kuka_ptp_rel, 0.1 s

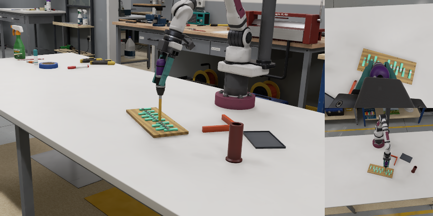R joints -7 25 105 -21 37 16, 467 34 928, 34 -6 -94, -17 -99 1, 32. Camera 1346 1030 1213, -64 -71 -27, -75 66 2

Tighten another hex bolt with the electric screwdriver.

PTP_REL {A1 0.00, A2 0.19, A3 0.19, A4 -0.01, A5 -0.43, A6 0.27}
GRIP(26.4)
